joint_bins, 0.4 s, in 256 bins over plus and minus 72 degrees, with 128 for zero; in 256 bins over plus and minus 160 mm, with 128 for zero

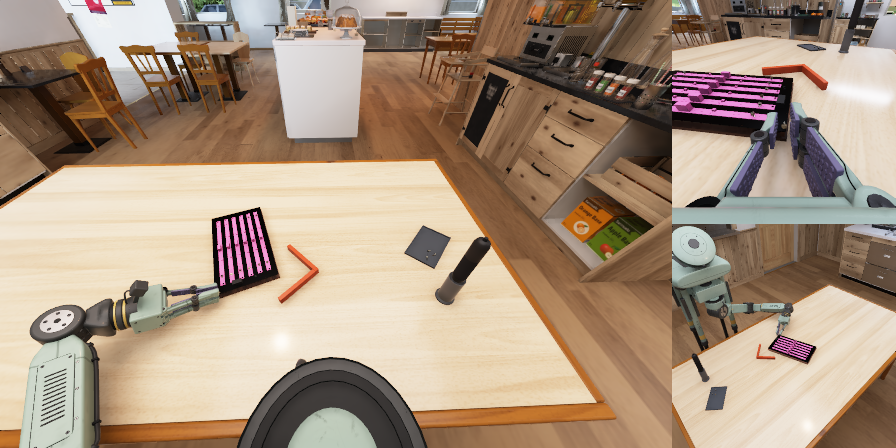R joints -115 61 80 89 47 95 82, 525 305 35, 44 -84 -31, -89 -46 1, 15. Torso joints 587. Base. Head -2 45. Camera 237 -3 559, 71 -2 -71, -4 -100 0

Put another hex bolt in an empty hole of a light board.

130 129 128 126 127 131 130 24 128 128 128 128 128 128
